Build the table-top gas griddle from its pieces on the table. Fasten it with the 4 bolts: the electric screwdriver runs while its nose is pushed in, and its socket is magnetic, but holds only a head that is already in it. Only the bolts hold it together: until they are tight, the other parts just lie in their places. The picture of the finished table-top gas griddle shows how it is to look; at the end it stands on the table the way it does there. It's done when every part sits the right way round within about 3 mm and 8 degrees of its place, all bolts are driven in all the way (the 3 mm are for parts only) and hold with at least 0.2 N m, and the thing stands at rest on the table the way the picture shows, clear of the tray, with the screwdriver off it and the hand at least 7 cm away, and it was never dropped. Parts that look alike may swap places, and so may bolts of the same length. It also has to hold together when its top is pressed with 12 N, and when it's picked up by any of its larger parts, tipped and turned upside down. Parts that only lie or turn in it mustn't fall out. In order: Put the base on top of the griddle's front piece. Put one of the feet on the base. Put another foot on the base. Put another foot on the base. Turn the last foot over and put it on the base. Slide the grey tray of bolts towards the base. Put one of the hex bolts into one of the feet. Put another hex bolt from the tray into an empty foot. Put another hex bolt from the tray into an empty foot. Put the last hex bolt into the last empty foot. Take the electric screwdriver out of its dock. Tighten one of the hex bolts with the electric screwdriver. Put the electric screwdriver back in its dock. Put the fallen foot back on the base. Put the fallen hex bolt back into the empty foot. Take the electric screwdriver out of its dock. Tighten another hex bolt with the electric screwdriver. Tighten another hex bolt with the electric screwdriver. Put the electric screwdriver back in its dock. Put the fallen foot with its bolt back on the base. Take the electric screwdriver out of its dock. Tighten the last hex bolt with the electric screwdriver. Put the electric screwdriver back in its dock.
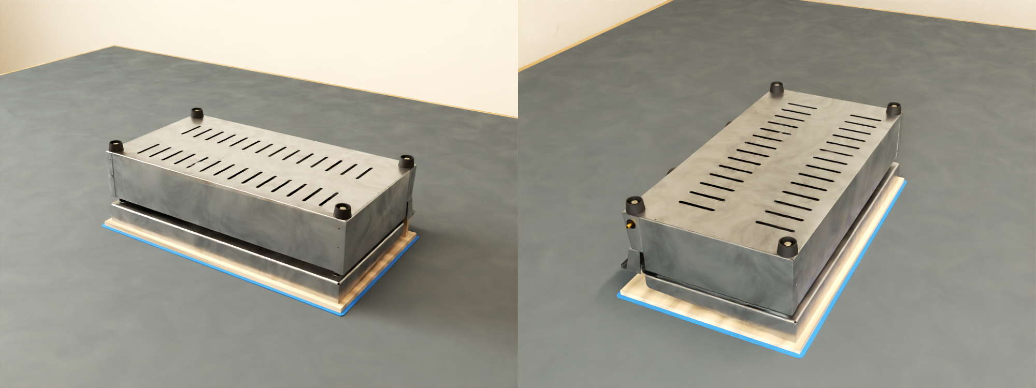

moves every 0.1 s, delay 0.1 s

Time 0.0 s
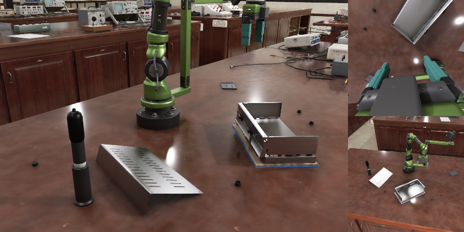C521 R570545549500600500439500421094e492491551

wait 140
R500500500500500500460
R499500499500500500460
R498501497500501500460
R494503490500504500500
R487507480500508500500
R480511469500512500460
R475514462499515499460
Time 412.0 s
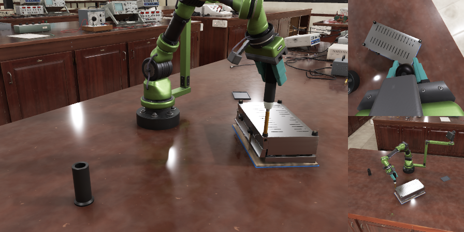C521 R569559469542585532561500421039e515503522

hold
hold
hold
hold
hold
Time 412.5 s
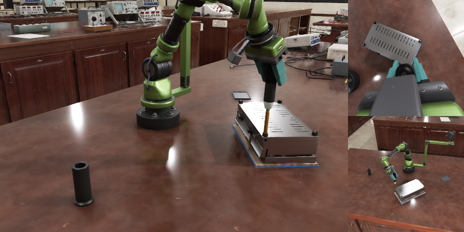C521 R569559469542585532561500421039e515503522

hold
hold
hold
hold
hold
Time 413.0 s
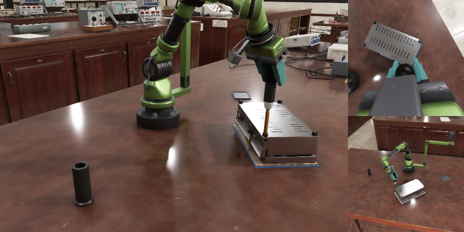C521 R569559469542585532561500421039e515503522

hold
hold
hold
hold
hold
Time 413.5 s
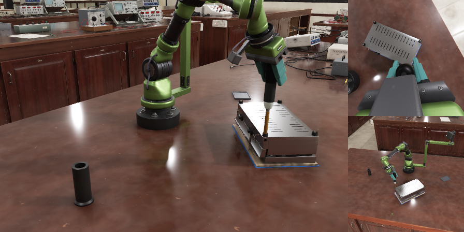C521 R569559469542585532561500421039e515503522

hold
hold
hold
hold
hold
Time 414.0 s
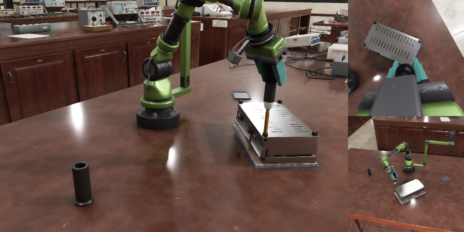C521 R569559469542585532561500421039e515503522

hold
hold
hold
hold
hold
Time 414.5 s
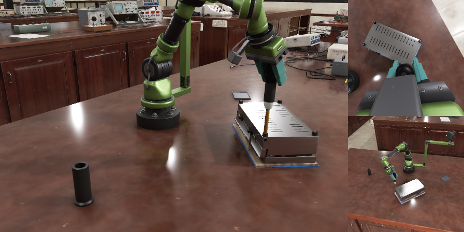C521 R569559469542585532561500421039e515503522

hold
hold
hold
hold
hold
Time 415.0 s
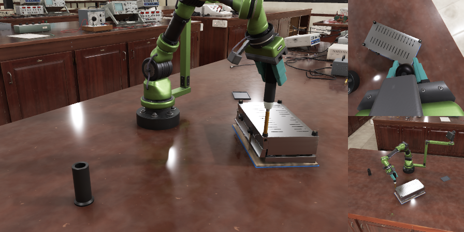C521 R569559469542585532561500421039e515503522

hold
hold
hold
hold
hold
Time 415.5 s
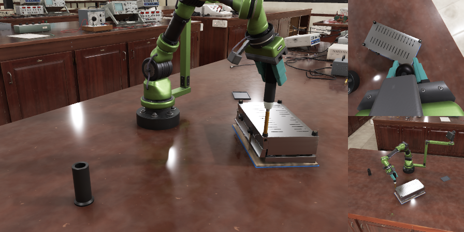C521 R569559469542585532561500421039e515503522

hold
hold
hold
hold
hold
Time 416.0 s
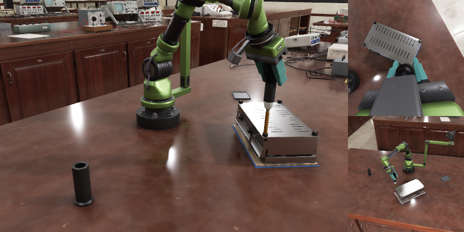C521 R569559469542585532561500421039e515503522

hold
hold
hold
hold
hold
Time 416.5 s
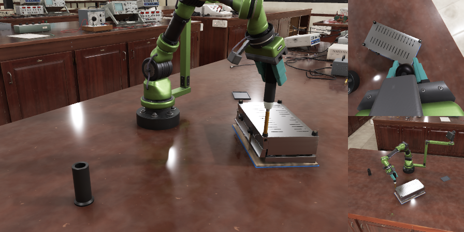C521 R569559469542585532561500421039e515503522

hold
hold
hold
hold
hold
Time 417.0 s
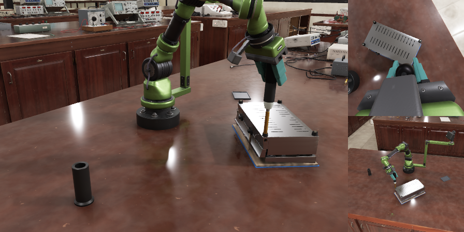C521 R569559469542585532561500421039e515503522

hold
hold
hold
hold
hold
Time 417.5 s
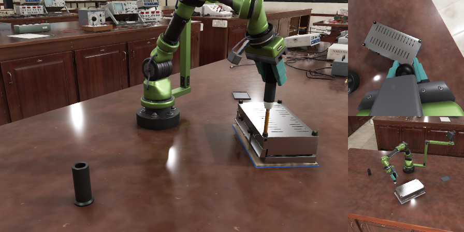C521 R569559469542585532561500421039e515503522

hold
hold
hold
hold
hold
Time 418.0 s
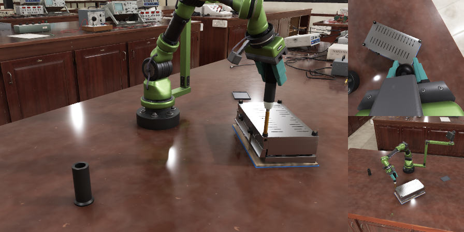C521 R569559469542585532561500421039e515503522

hold
hold
hold
hold
hold
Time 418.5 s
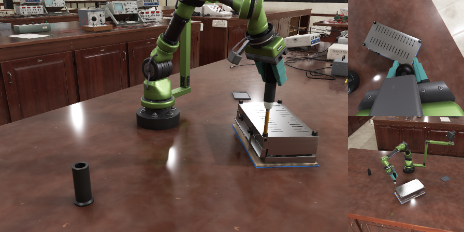C521 R569559469542585532561500421039e515503522

hold
hold
hold
hold
hold
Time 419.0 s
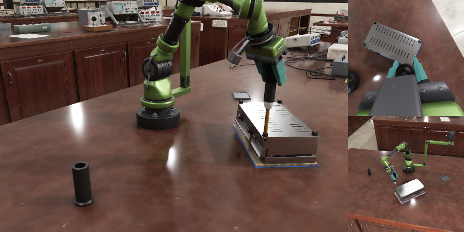C521 R569559469542585532561500421039e515503522

hold
hold
hold
hold
hold
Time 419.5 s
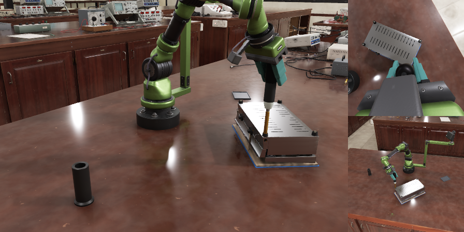C521 R569559469542585532561500421039e515503522

hold
R500502500
R500498500
R499492502
R499485506500499500500
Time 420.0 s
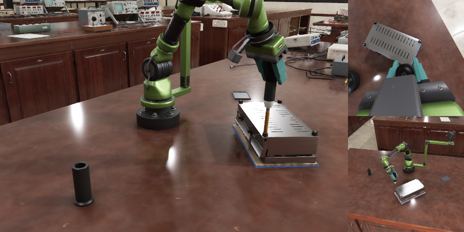C521 R569557469542585532561499421039e515503522

R498480516500497500500
R496485530500494501500
R495490543500491500500
R494493551501489500500
R493495554500489500500
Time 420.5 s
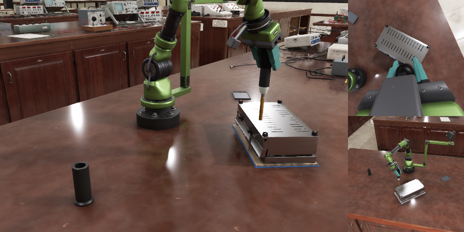C521 R567551487538585537570500429039e507496533

R493496555500489500500
R492497555500489500500
R492497554501489500500
R492497554500489501500
R492497554500488501500
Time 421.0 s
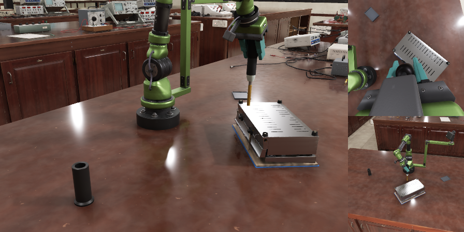C521 R563549516530585543583500444039e492491546

R493497554500488500500
R493497553501489500500
R494499547501491500500
R496504536500493500500
R498506523500495500500
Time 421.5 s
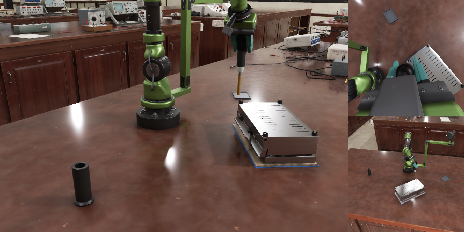C521 R560550541522585548591499459039e480491552

R499505510
R500503502
hold
hold
hold
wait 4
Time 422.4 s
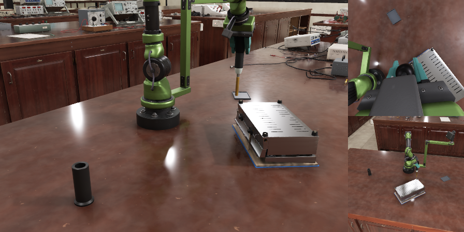C521 R560551544521585549592500461039e480491552

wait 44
R500499499
R501500497502500499500
R503501494503500498500
R505502491505500498500
R505502490506500498500
R504503490506500498500
R503504491505500498500
